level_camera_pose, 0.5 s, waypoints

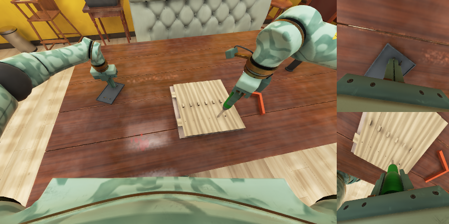R 238 330 249, 0 100 -1, 61 0 79, 37. L -322 485 460, 0 100 0, 99 0 13, 1. Base. Head 0 60. Camera 500, 0 87 50, 100 0 0
R559582312500600499561500579037 L420621365500600500599500513001 B500500500 E500500

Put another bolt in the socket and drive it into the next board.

R559582312500600499561501579020 L419622365500600501599500514000
